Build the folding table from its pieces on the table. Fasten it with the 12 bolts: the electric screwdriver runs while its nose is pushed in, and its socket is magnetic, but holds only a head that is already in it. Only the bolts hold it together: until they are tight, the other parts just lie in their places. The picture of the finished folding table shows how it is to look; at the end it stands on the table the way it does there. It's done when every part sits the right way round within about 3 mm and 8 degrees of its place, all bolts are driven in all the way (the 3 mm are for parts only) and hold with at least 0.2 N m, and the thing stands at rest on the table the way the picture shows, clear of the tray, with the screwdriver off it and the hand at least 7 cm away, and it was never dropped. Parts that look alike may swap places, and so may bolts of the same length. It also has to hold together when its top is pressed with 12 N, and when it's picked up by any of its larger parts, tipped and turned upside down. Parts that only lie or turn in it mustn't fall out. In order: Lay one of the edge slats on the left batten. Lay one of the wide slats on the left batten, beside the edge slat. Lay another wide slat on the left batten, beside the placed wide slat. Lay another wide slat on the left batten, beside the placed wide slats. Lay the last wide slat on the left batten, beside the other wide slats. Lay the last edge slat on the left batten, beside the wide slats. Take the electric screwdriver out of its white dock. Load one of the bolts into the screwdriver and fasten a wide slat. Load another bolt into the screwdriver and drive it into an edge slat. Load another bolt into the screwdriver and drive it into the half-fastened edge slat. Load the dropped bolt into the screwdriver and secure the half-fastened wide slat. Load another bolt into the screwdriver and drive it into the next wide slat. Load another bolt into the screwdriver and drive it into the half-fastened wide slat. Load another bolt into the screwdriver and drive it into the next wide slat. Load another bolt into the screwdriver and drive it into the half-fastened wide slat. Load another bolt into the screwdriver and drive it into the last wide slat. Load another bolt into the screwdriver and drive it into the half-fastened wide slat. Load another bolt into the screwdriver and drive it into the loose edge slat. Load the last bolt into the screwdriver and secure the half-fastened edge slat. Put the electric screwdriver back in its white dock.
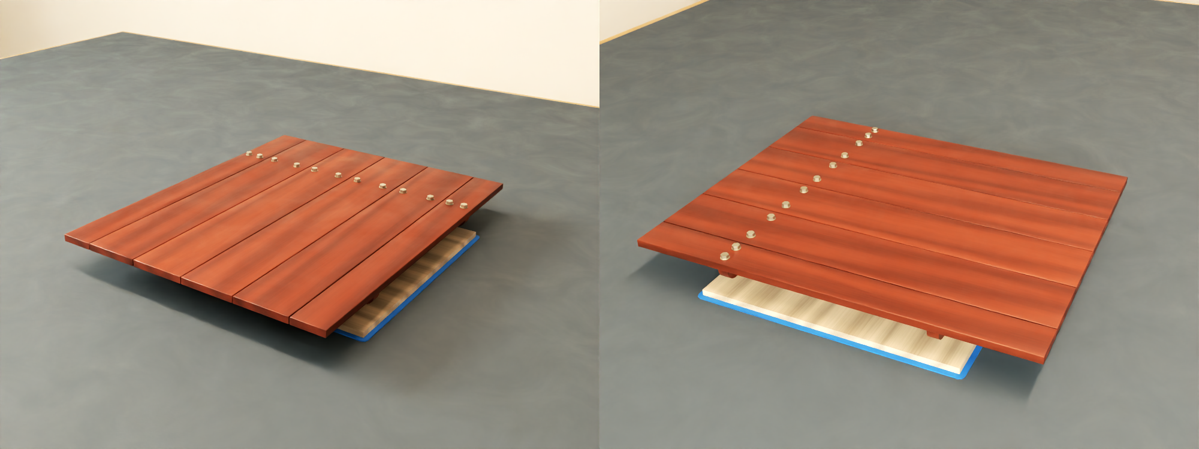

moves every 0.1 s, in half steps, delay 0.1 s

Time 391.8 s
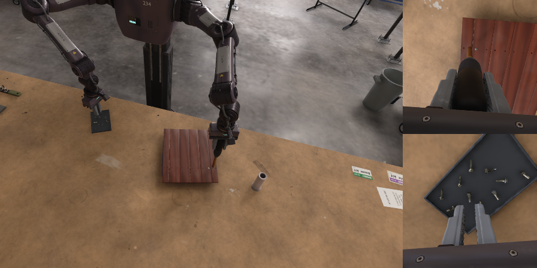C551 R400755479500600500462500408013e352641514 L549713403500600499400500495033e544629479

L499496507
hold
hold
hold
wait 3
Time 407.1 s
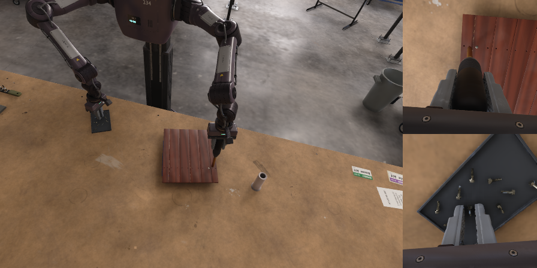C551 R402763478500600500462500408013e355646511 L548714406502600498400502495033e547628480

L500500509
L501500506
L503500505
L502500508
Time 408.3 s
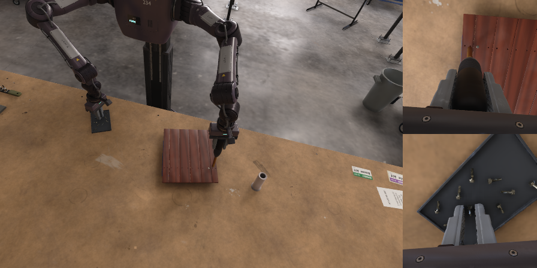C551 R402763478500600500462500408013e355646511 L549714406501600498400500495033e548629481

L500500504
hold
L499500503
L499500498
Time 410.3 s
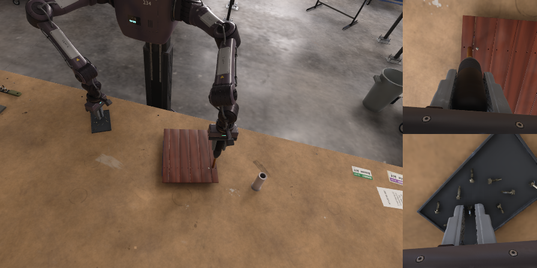C551 R402763478500600500462500408013e355646511 L549715405501600499400501495033e546629480

L497500504
L497502504500500500500
L498502505
L498500505
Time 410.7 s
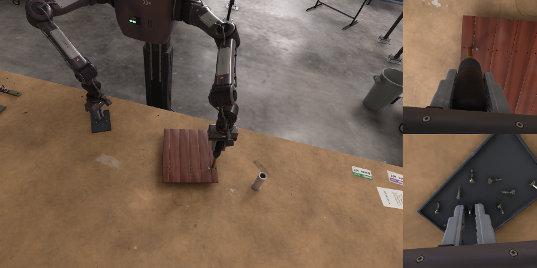C551 R402763478500600500462500408013e355646511 L549716405501600499400501495033e545630479

L498500505500500500500
L498502505
L498504505502500499500
hold
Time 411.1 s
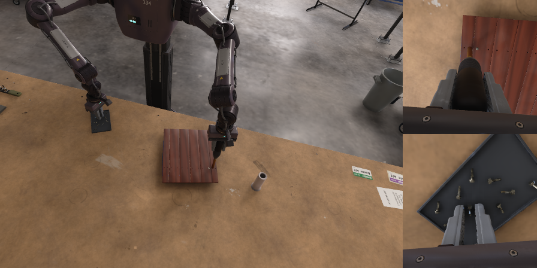C551 R402763478500600499462500408013e355646511 L549717405501600499400501495033e545630479

hold
hold
hold
L498500505499500498500
R499500503500500500500 L497496504500500500500
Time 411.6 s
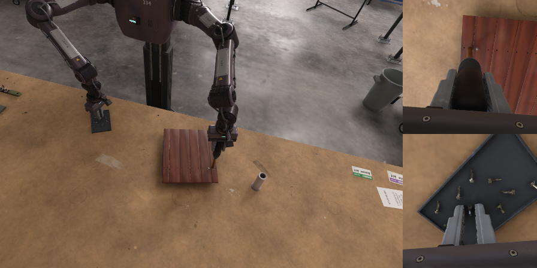C551 R402763478500600500462500408013e355646511 L549717405501600499400501495033e545630479

hold
hold
hold
hold
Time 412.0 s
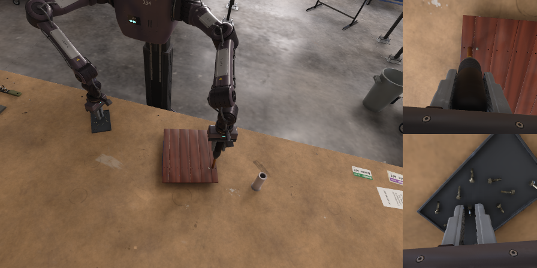C551 R402763478500600499462499408013e355646511 L549716404501600500400501495033e544630478

hold
hold
L498498505
L499502507
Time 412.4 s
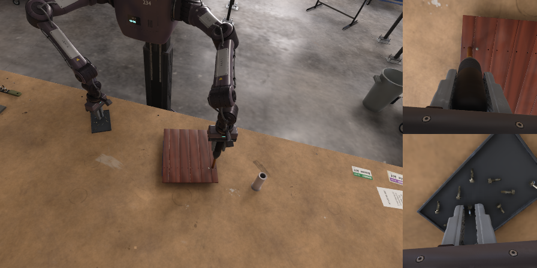C551 R402763478500600500462499408013e355646511 L549716404501600500400501495033e544630479

L497506508
L497510508
R498500501 L499512507
L499512507
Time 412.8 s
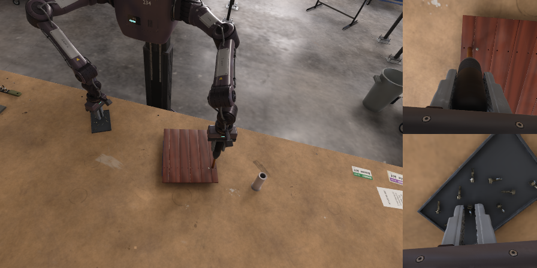C551 R402763478500600499462499408013e355646511 L549717405501600499400501495033e545631479

R498500501500500500497 L498512505
hold
R498504501e495512504
hold
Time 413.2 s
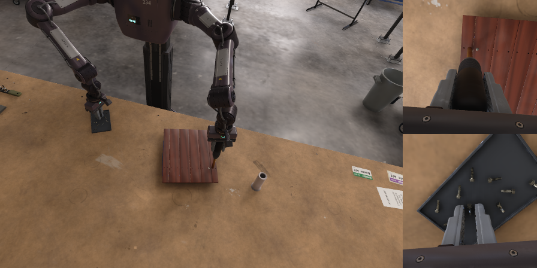C551 R402763478500600499462499408010e355646512 L549717405502600499400502495033e545631479

R499502503502502499500
hold
hold
hold
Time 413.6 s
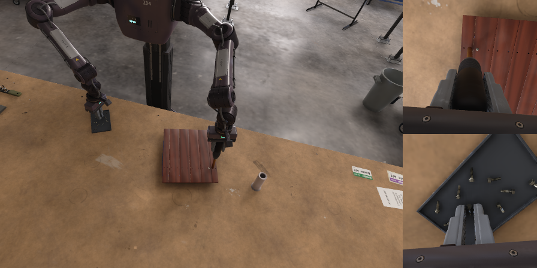C551 R402763478500600500461500408010e354647512 L549718405502600499400502495033e545631479

R498502501500500500503
L498512505
hold
R499504503499500498497
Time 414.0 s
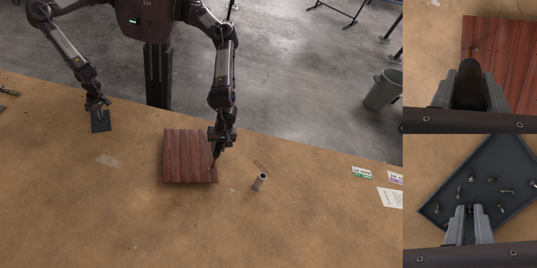C551 R402763478500600500461500408010e354647512 L549718405502600499400502495033e544632479

hold
hold
hold
hold
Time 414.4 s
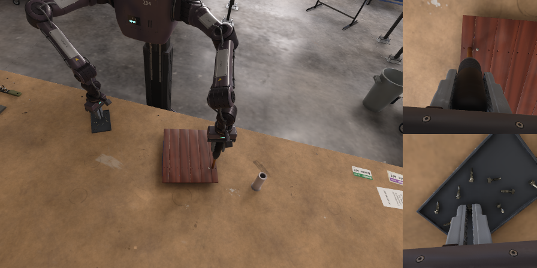C551 R402763478501600499461499408006e354647512 L549718405502600499400502495033e544632479

hold
R498502501503500501497
hold
R498502501500500500500
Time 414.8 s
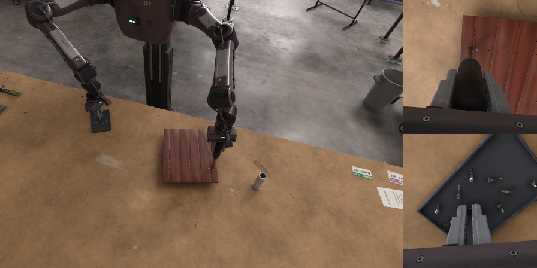C551 R402763478500600500461500408006e354647512 L549718405502600499400502495033e544632479

hold
R498502501500500500507 L499510507
R498500501
R499496503
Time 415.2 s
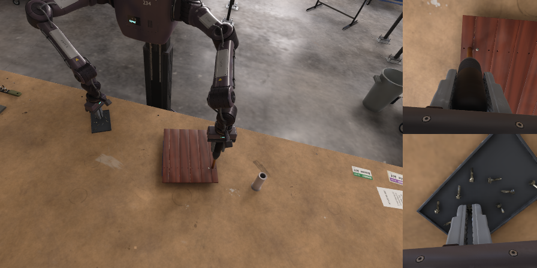C551 R402763478500600500462500408006e354647512 L549718405502600499400502495033e545632479

R504496503
R511498499 L499510507
R512500501
R507502501500500500515 L499510507
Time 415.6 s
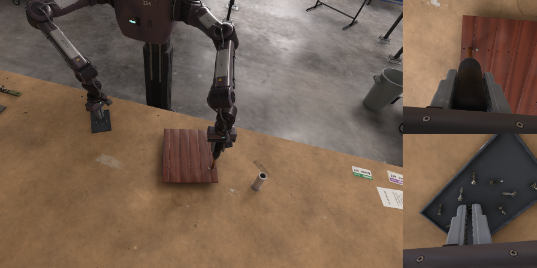C551 R403763478500600500461500408006e355647511 L549718405502600499400502495033e545632479

R504502500500500500507
hold
hold
R499498503 L499510507
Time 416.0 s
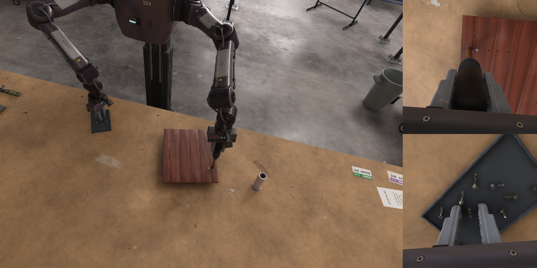C551 R404763478500600500461500408013e355647511 L549718405502600499400502495033e545632479

R499494503
R498490501500500500495
R496478502 L499510507
R494468505
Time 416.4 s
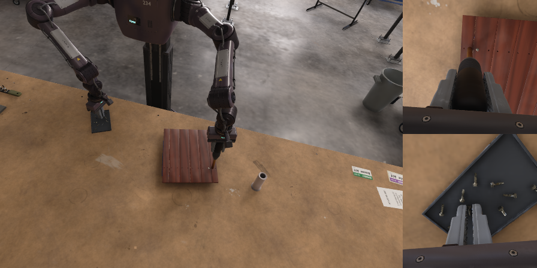C551 R403760478500600500461500408007e354646512 L549719405502600499400502495033e545632479

R494470505 L499510507
R495478503
R496490502500500500500
hold
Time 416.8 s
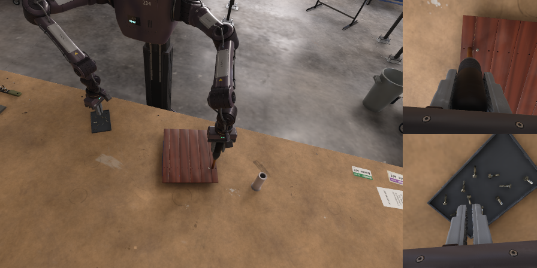C551 R402756479500600500461500408007e352643513 L549719405502600499400501495033e545632479

hold
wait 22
R499502503 L499508507
R499506503500498500500 L499504507
R498514501500496500500 L498492505
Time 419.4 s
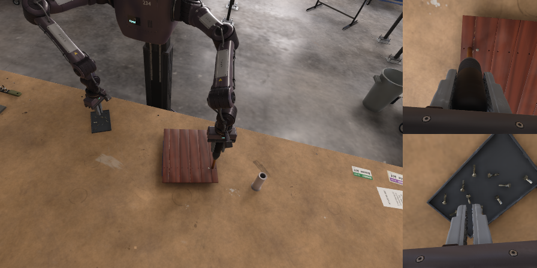C551 R402756479500600500461500408007e352643513 L549719405502600499400502495033e545632479

R499520503500494500500 L498480505
R497522504500494500500 L498470505
R497520504497496499500 L497454508
R496516506 L497456508
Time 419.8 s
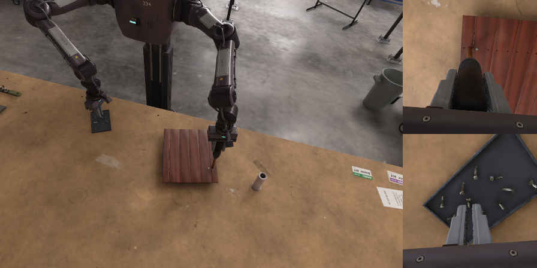C551 R402761479500600500465500406007e353646513 L549714404501600500400501495033e545629479

R498514505500498500500 L497468508
R499512503 L498482505
R501508502
hold
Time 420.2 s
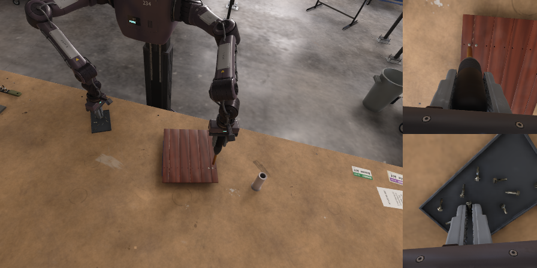C551 R402764479500600500466500406006e354647512 L549709405501600500400501495033e545627479

hold
R500502500499500498503
R500502500499500498503
R500502500499500498503
